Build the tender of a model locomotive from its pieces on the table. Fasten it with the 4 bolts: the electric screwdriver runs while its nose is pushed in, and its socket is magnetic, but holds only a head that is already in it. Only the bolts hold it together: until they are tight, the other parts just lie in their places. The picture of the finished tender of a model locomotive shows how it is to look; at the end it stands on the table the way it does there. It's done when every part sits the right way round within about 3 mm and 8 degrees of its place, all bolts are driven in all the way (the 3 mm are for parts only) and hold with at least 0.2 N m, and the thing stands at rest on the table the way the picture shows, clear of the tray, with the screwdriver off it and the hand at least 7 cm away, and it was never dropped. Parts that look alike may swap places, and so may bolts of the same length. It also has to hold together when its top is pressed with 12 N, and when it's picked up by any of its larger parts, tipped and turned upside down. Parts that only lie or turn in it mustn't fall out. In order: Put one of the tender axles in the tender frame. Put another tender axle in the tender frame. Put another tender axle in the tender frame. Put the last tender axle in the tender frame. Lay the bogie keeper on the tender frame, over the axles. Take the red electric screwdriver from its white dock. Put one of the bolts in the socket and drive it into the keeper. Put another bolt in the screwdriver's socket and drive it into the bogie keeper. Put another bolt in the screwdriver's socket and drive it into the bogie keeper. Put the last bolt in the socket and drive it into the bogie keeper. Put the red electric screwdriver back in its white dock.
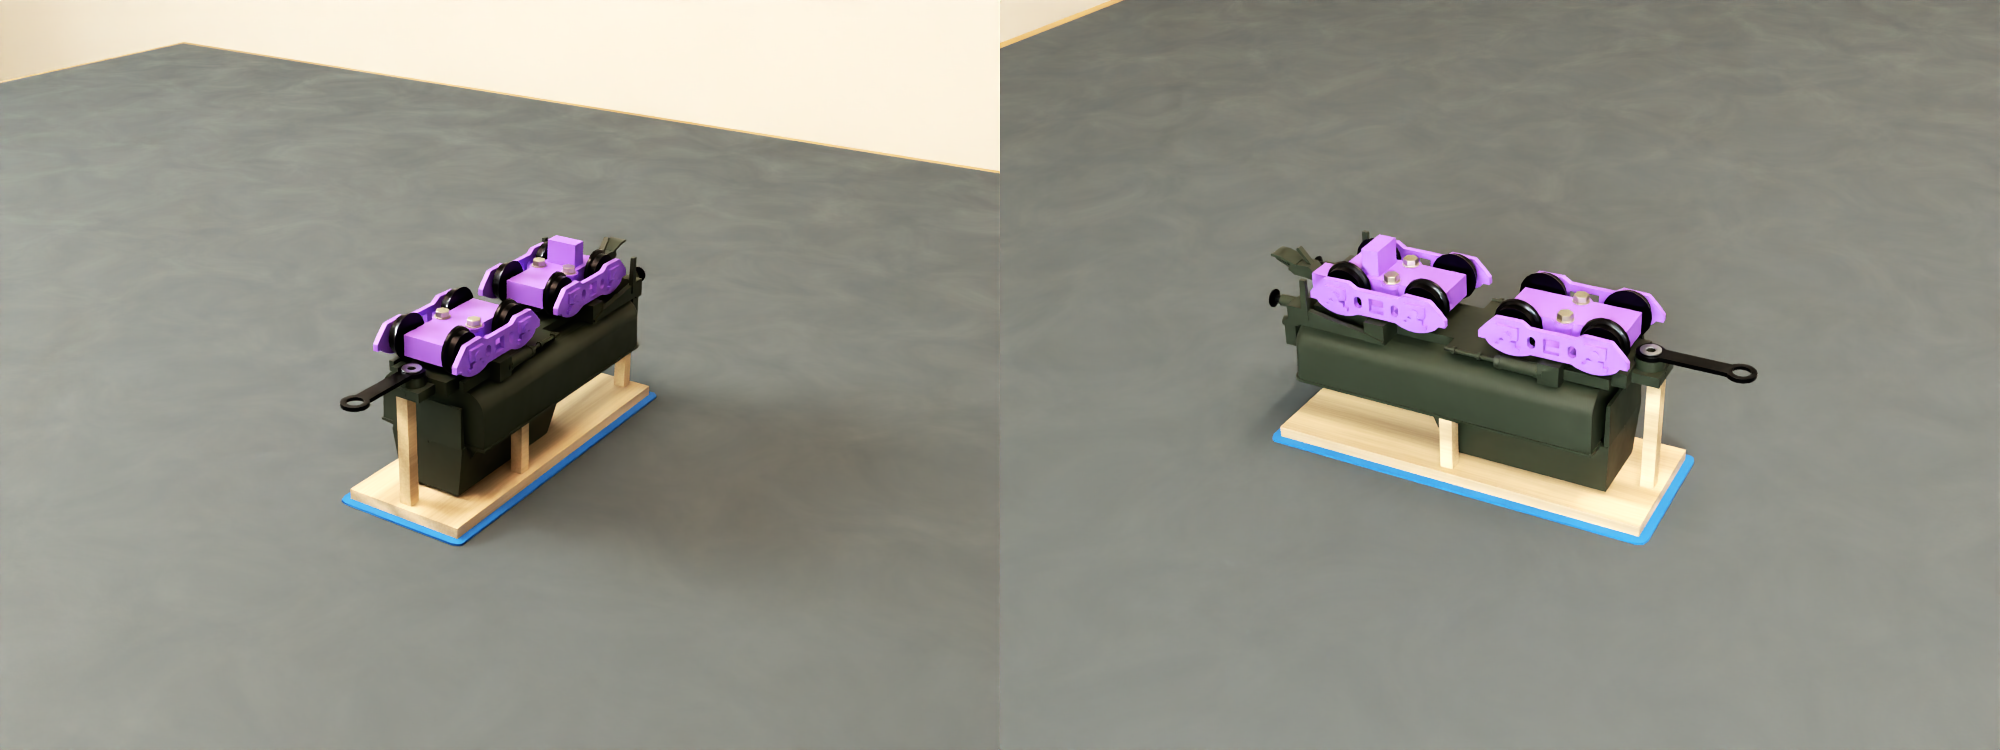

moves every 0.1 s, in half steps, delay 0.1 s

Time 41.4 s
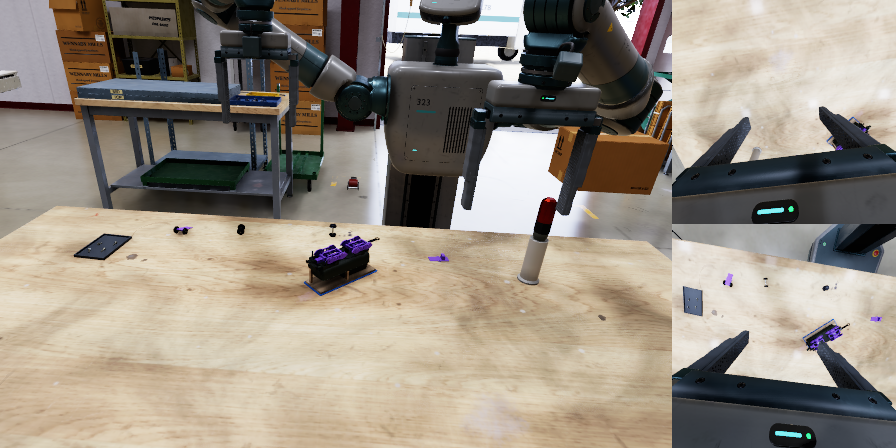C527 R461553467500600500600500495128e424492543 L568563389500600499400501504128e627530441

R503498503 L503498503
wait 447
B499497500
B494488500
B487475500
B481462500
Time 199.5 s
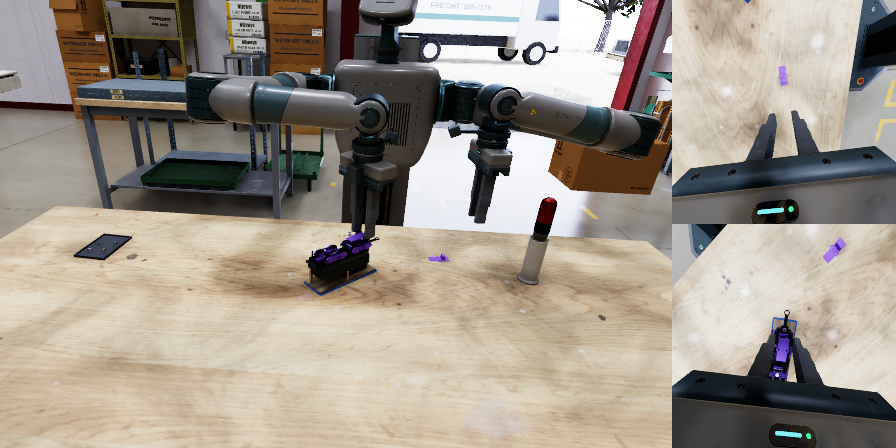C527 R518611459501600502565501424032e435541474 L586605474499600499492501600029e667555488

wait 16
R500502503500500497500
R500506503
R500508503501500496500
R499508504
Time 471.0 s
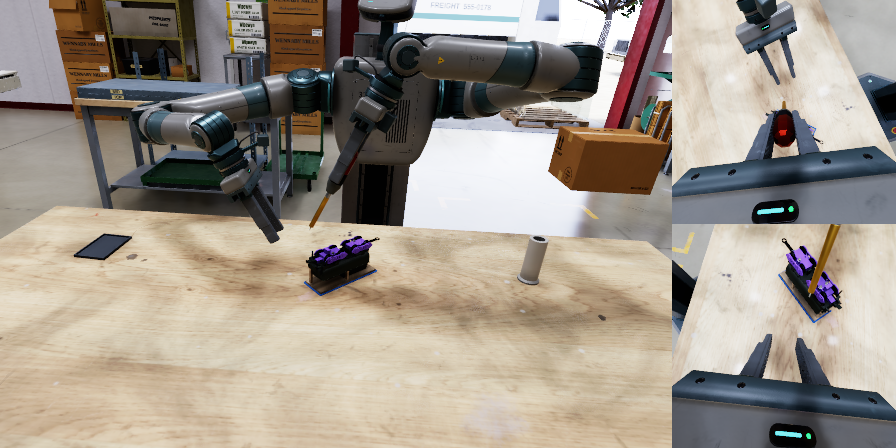C527 R470617465544590498497499400054e380566526 L504576453464593501527509596030e612517467

R519504561503500528506e514486469 L552492510497500449500
R518502547501500524500 L551492508497500449500
R517500534501500518500 L547498507497500455500e435458514
R511500520 L537510506499500470500
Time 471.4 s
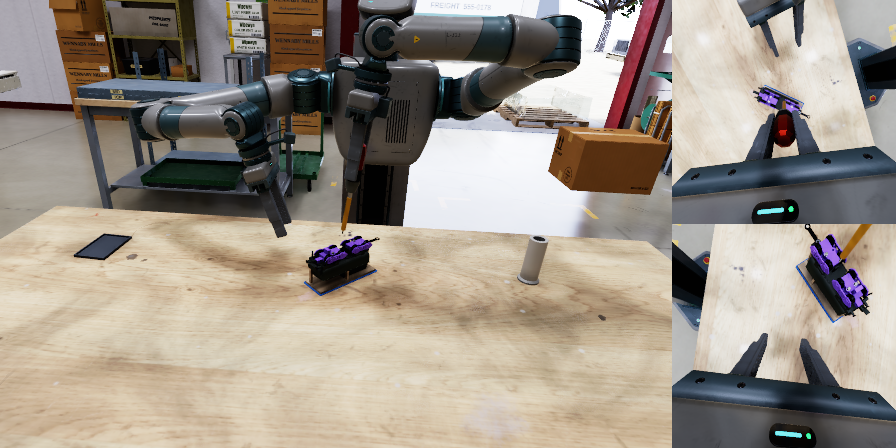C527 R473617474530595498496499400060e382564521 L513575455493600501528501596030e600508469

L527520504
R504498504 L517524503
L508520503
hold
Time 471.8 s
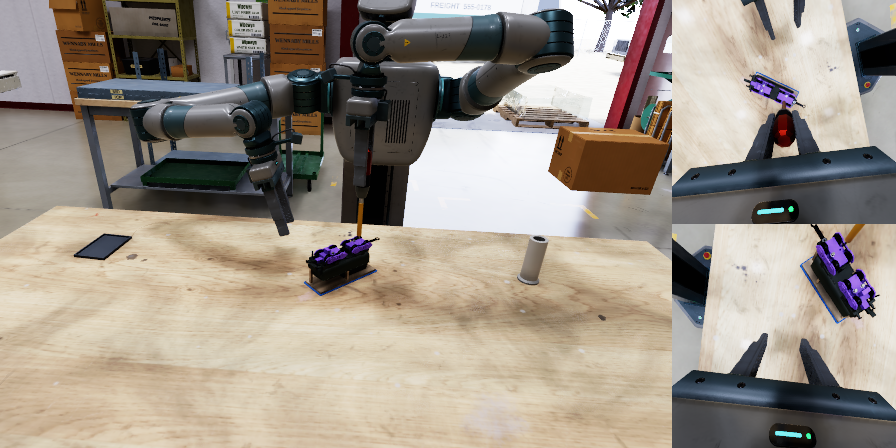C527 R473617475528596499496500400060e383564520 L516579455499600500528500596030e600508469

hold
hold
L503498503
hold
hold
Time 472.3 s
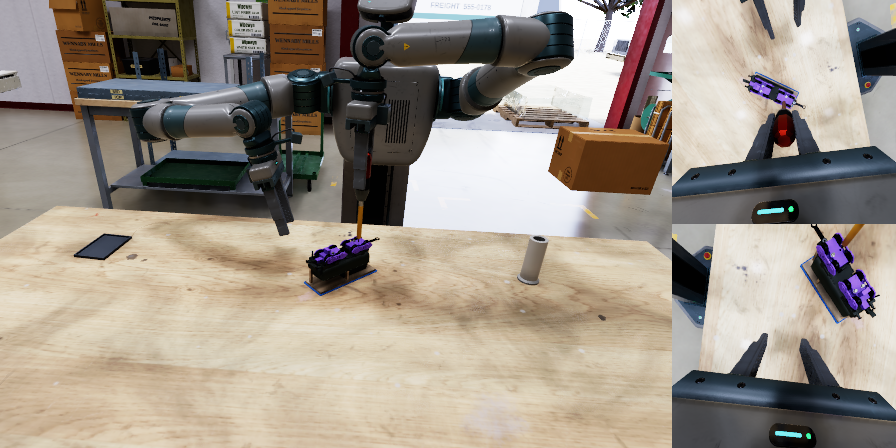C527 R473617475528596499496500400060e383564520 L516580455499600500528500596030e600509469

L501496501
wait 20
L503498503
L504500501
L504502501
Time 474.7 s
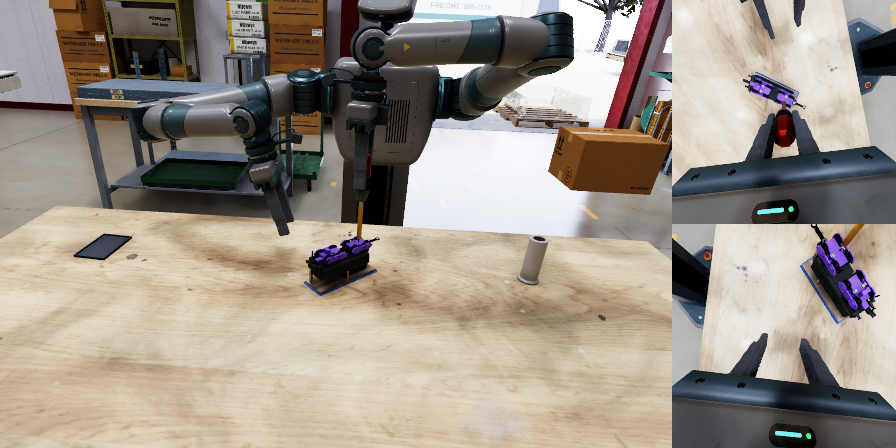C527 R473617475528596499496500400060e383564520 L516581455499600500528500596030e600509469

hold
L503500503
L501500501
L501502501
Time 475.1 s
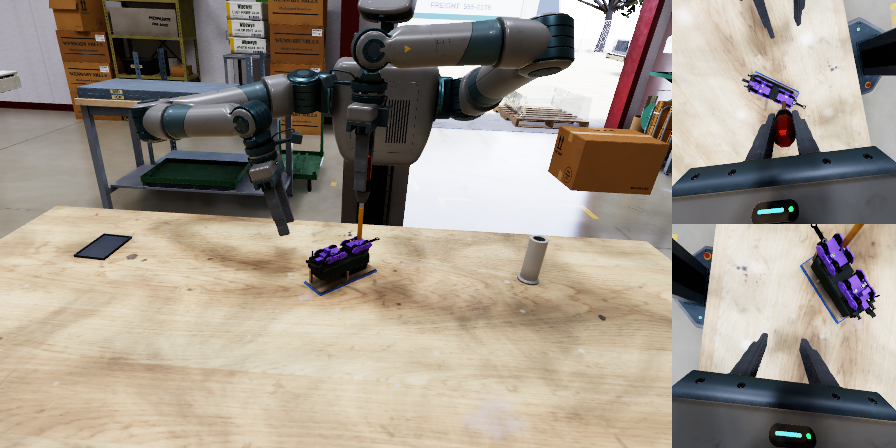C527 R473617475528596499496500400060e383564520 L516581455499600500528500596030e600509469

hold
L501500501
L501500501
L501500504
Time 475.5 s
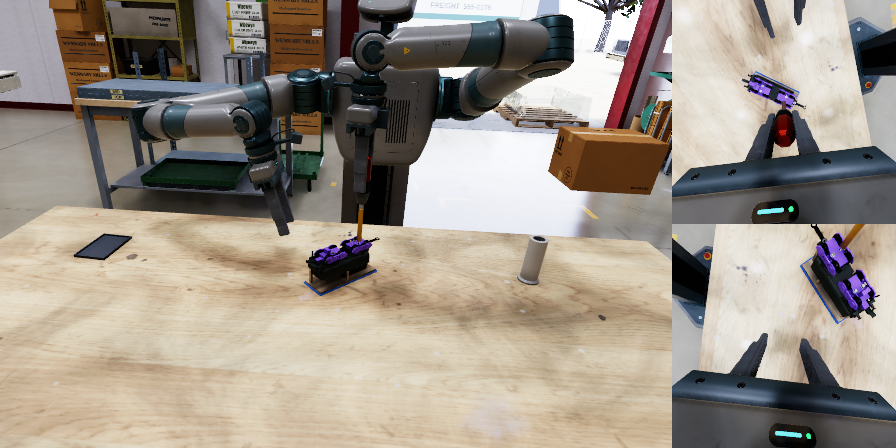C527 R473617475528596499496500400060e383564520 L516582455499600500528500596030e600510468

L501502504
L501502504
L501502501
L501500501
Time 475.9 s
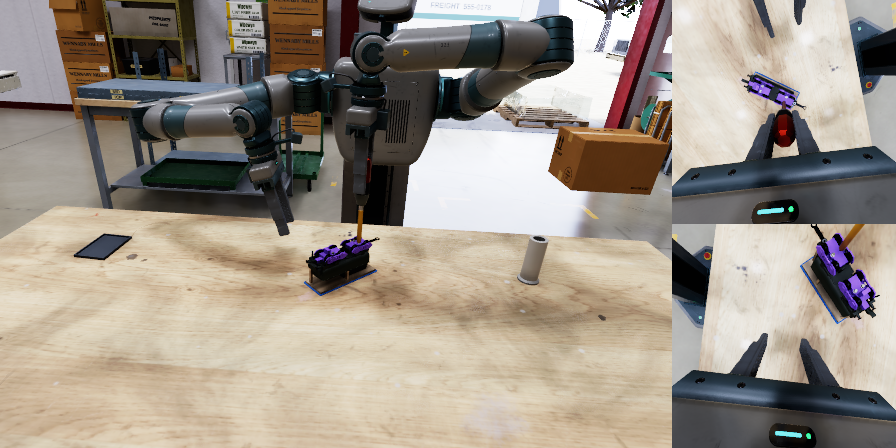C527 R473617475528596499496500400060e383564520 L516583455499600500528500596030e600510468

L501500501
hold
L501502501
L501496501
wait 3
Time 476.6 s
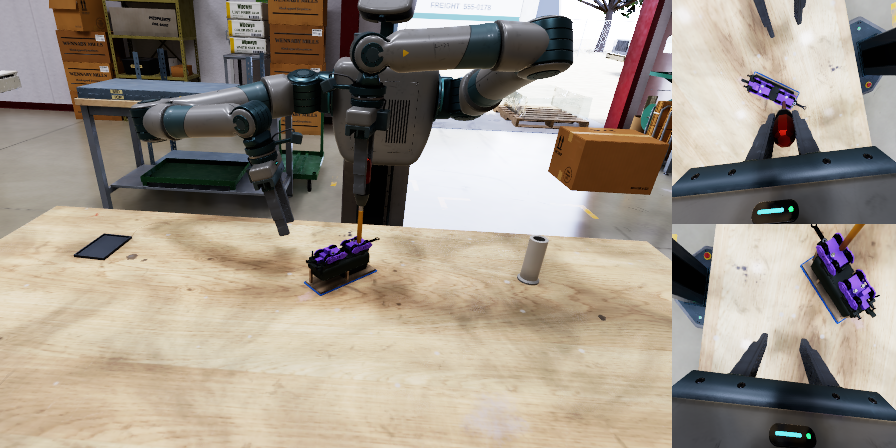C527 R473617475528596499496500400060e383564520 L516583455499600501528500596030e599510468

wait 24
L503500503
L503504503
L503506503
L503510503
L503510503
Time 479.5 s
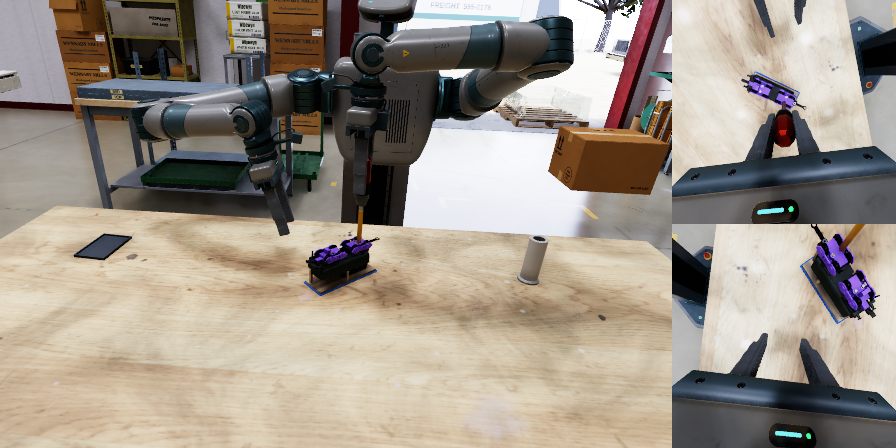C527 R473617475528596499496500400060e383564520 L516583455499600500528500596030e600511468

hold
L503508503
hold
hold
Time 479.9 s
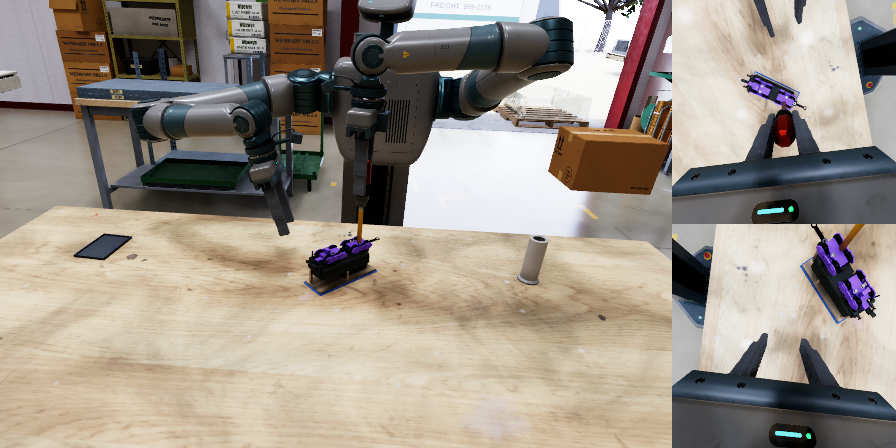C527 R473617475528596499496500400060e383564520 L516584455499600500528500596030e600511468

hold
L503508503
hold
hold
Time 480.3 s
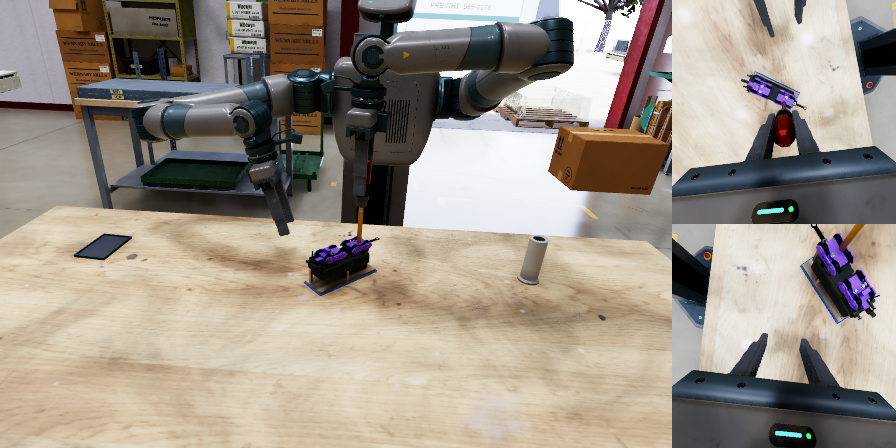C527 R473617475528596499496500400060e383564520 L516584455499600500528500596030e600511468

L503508503
L503510503
hold
L501508501
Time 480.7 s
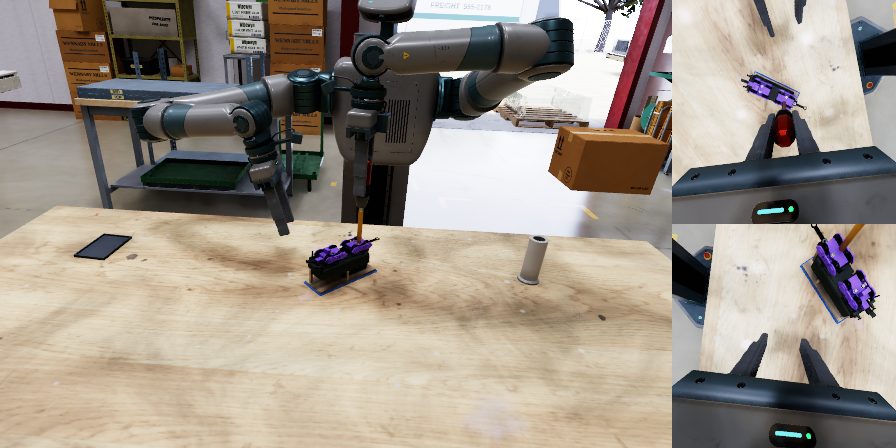C527 R473617475528596499496500400060e383564520 L516584455499600500528500596030e600511468

hold
hold
hold
hold
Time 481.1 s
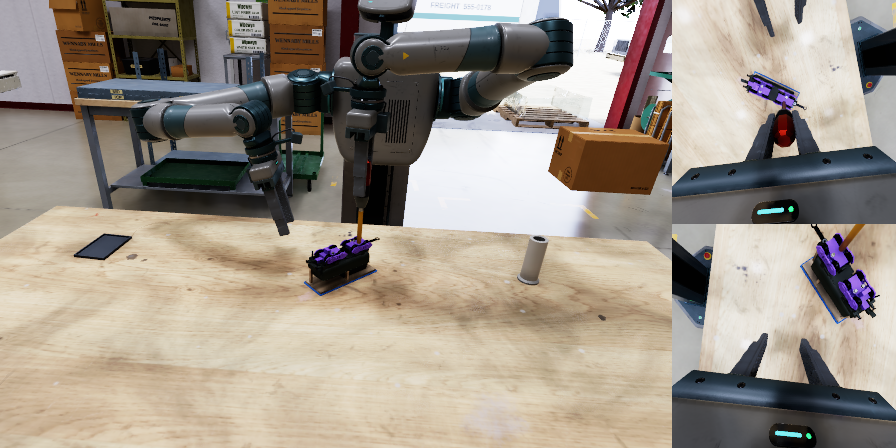C527 R473617475528596499496500400060e383564520 L516584455499600500528500596030e600511468

hold
hold
hold
L503506503
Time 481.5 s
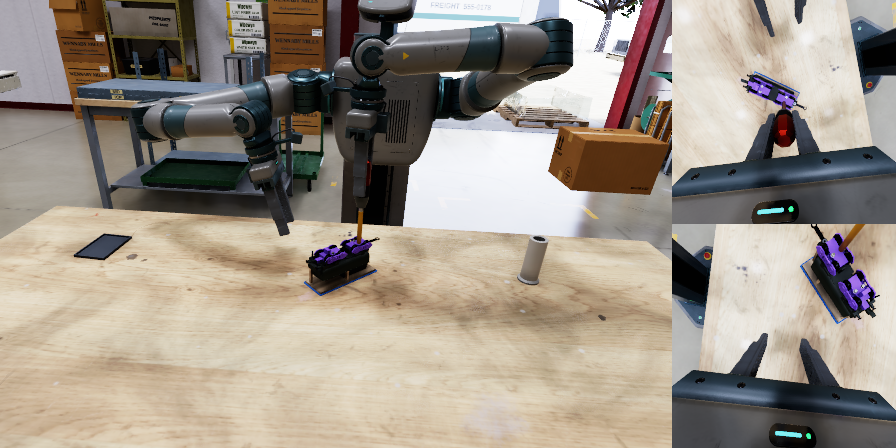C527 R473617475528596499496500400060e383564520 L516584455499600500528500596030e600511468

hold
hold
hold
hold
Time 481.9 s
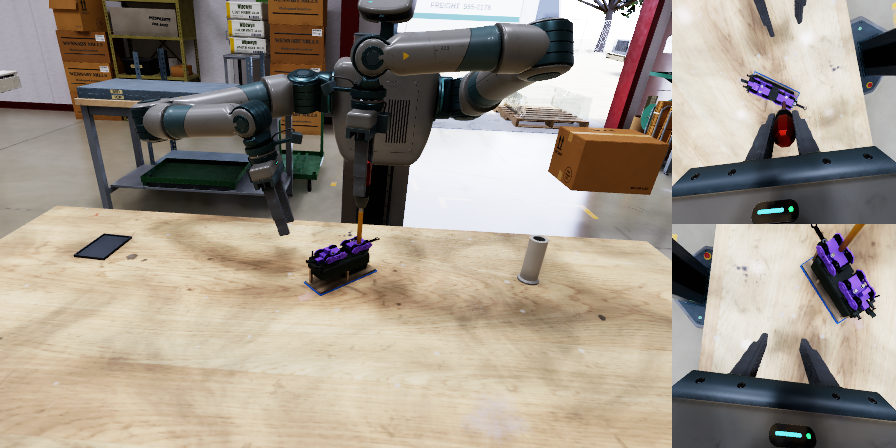C527 R473617475528596499496500400060e383564520 L516584455499600500528500596030e600511468

hold
hold
hold
hold
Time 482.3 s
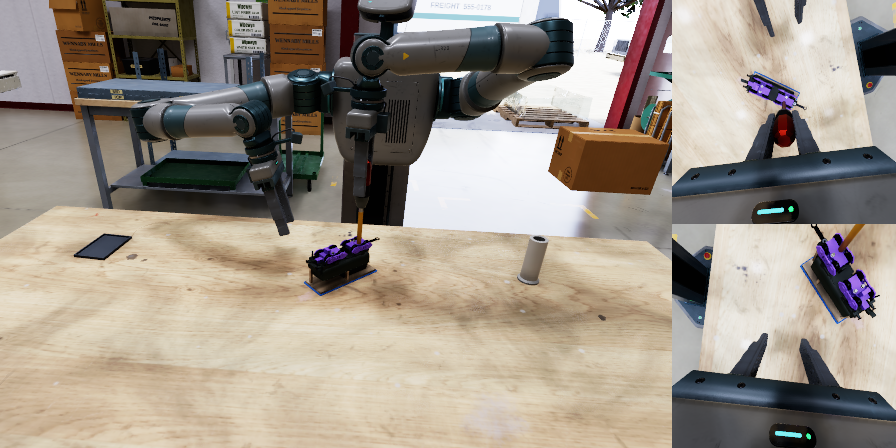C527 R473617475528596499496500400060e383564520 L516584455499600500528500596030e600511468

hold
L503506503
hold
hold
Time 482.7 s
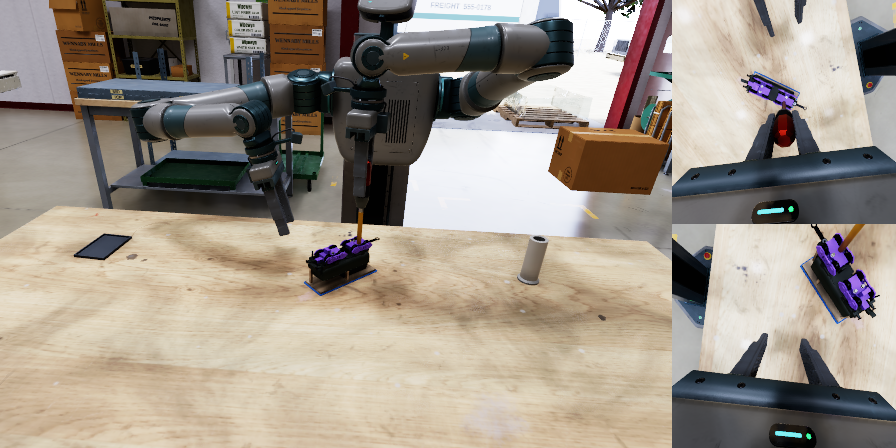C527 R473617475528596499496500400060e383564520 L516584455499600500528500596030e600511468

hold
hold
hold
hold
